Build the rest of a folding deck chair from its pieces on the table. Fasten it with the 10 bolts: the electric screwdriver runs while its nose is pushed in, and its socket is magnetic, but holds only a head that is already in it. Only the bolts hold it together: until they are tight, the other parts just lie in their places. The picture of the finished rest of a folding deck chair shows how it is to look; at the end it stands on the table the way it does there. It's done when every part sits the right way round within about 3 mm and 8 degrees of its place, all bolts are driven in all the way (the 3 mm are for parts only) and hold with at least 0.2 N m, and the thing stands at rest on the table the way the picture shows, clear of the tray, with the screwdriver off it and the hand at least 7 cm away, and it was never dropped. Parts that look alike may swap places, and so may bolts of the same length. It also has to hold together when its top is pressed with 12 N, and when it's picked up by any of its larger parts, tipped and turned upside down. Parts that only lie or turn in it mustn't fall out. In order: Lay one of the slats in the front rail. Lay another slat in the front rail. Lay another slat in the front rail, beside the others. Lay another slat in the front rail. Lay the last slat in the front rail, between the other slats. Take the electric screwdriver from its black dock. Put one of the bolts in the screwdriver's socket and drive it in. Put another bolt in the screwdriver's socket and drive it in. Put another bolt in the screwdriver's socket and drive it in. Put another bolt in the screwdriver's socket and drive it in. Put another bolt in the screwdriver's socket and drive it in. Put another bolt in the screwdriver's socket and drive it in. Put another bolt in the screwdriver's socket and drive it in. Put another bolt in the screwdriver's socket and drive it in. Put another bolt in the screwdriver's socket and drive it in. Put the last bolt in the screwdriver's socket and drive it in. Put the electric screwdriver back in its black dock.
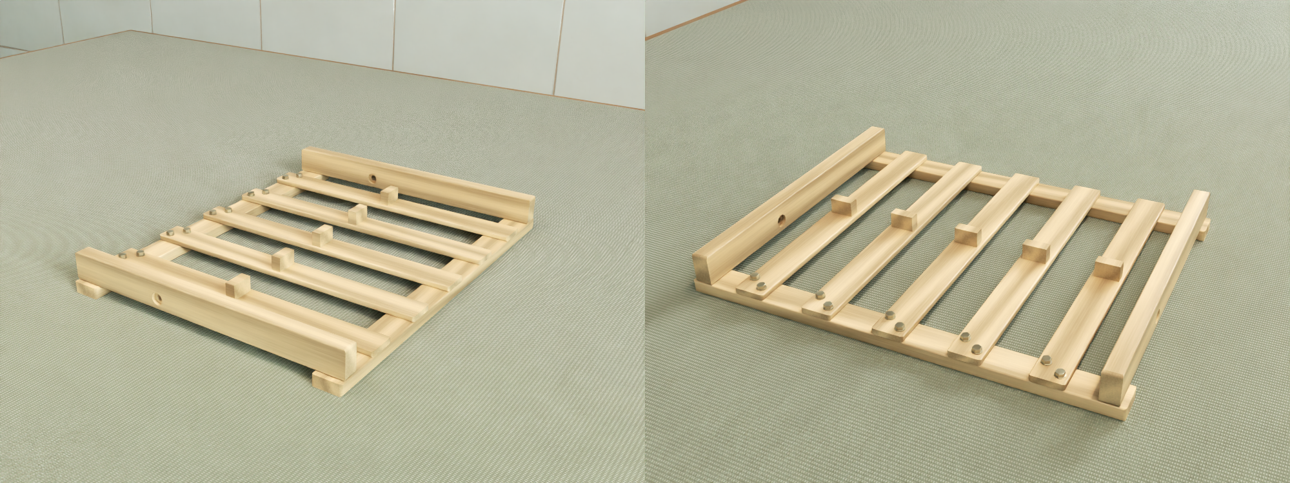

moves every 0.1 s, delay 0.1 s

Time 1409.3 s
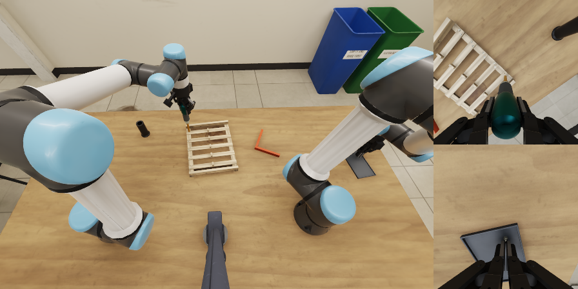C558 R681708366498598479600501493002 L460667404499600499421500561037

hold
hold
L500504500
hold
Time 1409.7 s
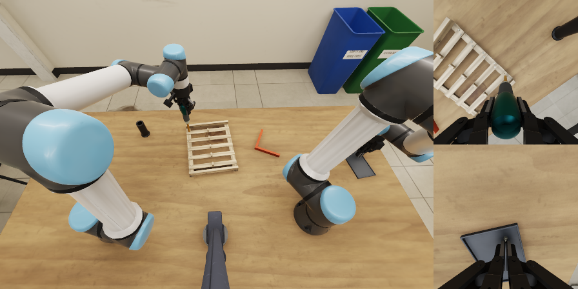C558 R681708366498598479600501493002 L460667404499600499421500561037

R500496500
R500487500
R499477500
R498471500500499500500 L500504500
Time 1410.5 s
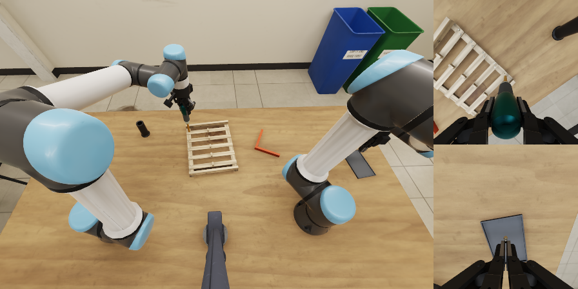C558 R675695367500599485600501504002 L460667404499600499421500561037

R449498506514475504500 L499504500
R447500506514474506500
R447500506514474507500
R448502504513474508500
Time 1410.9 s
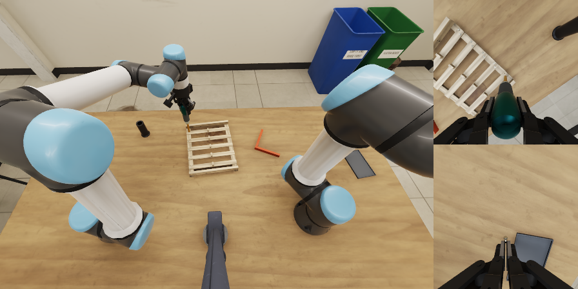C558 R653693370497600505591500541002 L460667404499600499421500561037

R448502504512474510500
R449501504510475511500
R448499504510474512500
R447500504509473513500
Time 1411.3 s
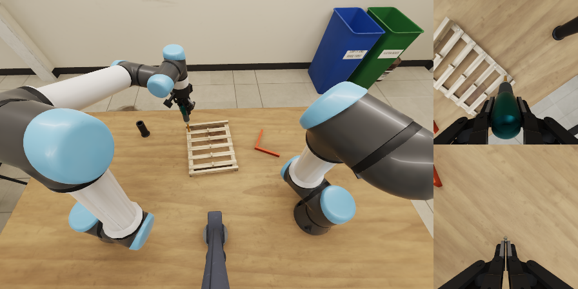C558 R631694371480596518569500573002 L460667404499600499421500561037

R448500504507474514500
R449499504506475515500 L500504500
R448498504505474516500
R446500504503474516500
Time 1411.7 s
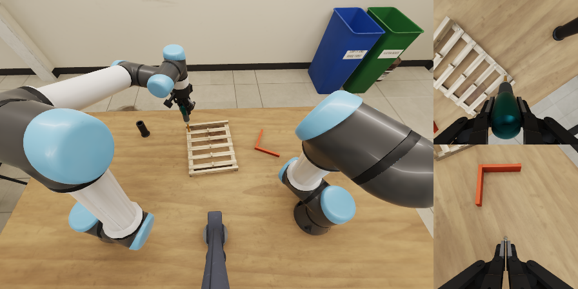C558 R608694373456588517536500593002 L460667404499600499420500560037

R445501503502474516500
R446500502501474516500
R447499502499474516500
R447499503497474516500
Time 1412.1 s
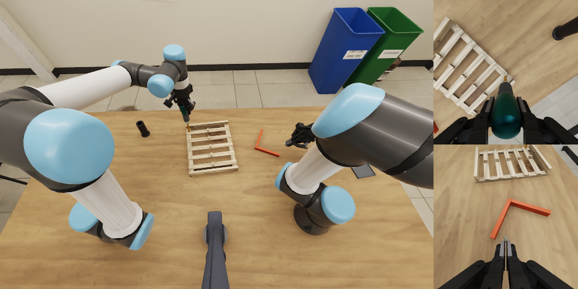C558 R584694374435576497497501600002 L460667404499600499421500561037

R447499503496474516500
R449498502495475516500
R450498502493474515500
R453498502492475513500
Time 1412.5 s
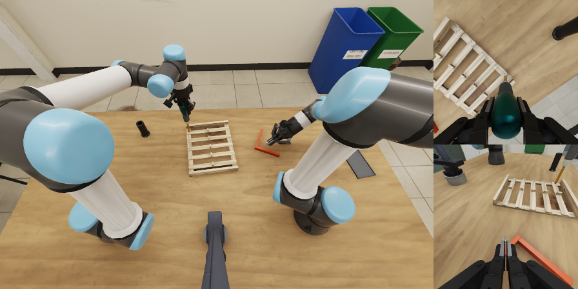C558 R559693375427557462454501589002 L460667404499600499421500561037

R457500502492478511500
R464506502492483509500
R474511501493488507500
R487514500496494504500
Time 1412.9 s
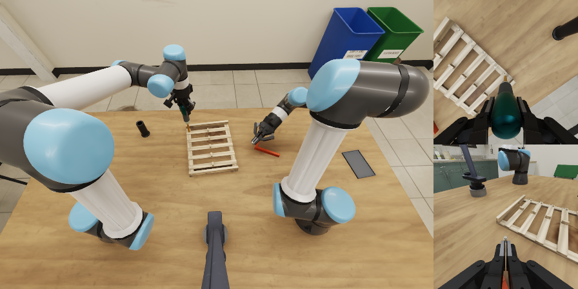C558 R543693376435544438431501572002 L460667404499600499421500561037

R496512500499498501500
L500503500
R500502501
L500504500
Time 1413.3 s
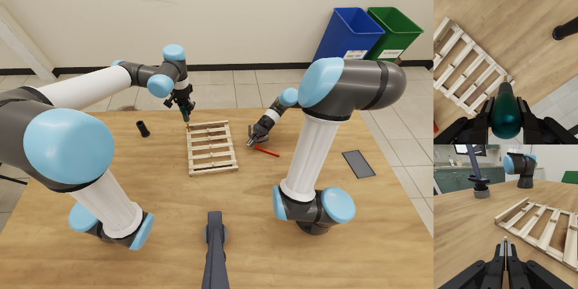C558 R540697375437539433427501568002 L460667404499600499421500561037

hold
hold
hold
hold
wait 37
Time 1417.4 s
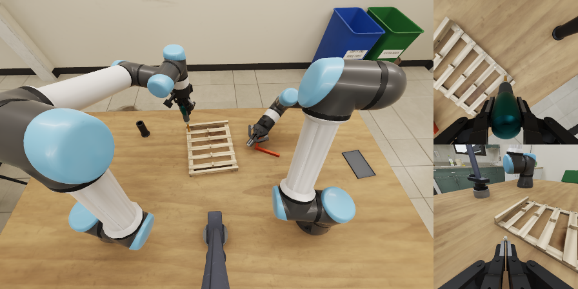C558 R540697376438539433427501568002 L460667404499600499421500561037

hold
hold
hold
hold
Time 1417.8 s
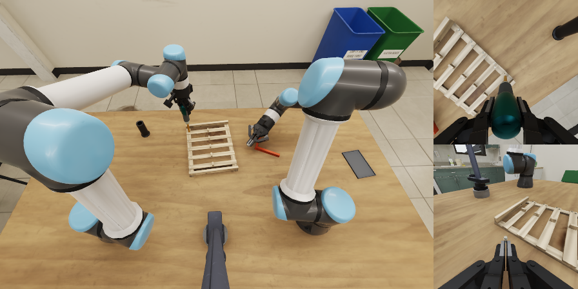C558 R540697376438539433427501568002 L460667404499600499421500561037

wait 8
L500503499
L500501497502500500500
L500499495503500500500
L500499492506500500500
L500501488508501500500
